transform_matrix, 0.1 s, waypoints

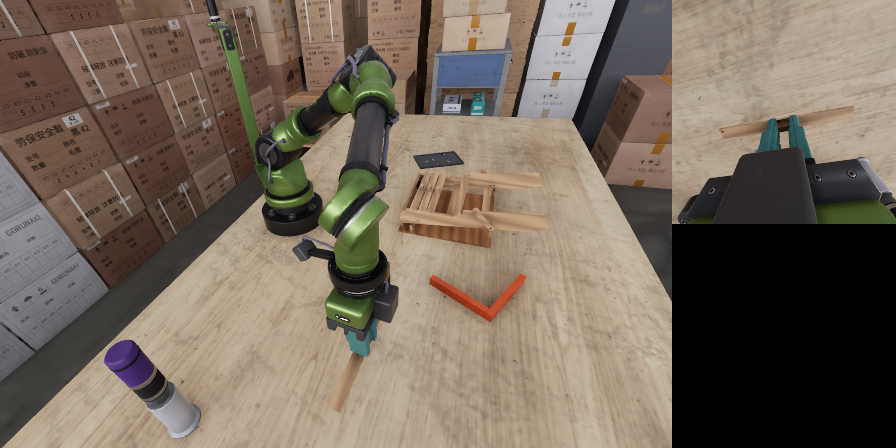R -30 -489 102, 0 -1 -100, -77 -64 1, 17. Camera -134 -724 504, 27 76 -60, 91 -40 -10
matrix: 0.639 -0.770 -0.002 -0.030 -0.770 -0.639 -0.008 -0.489 0.005 0.007 -1.000 0.102; gripper: 0.017

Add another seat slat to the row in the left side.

matrix: 0.795 -0.606 -0.003 -0.005 -0.606 -0.795 0.000 -0.467 -0.002 0.002 -1.000 0.129; gripper: 0.000
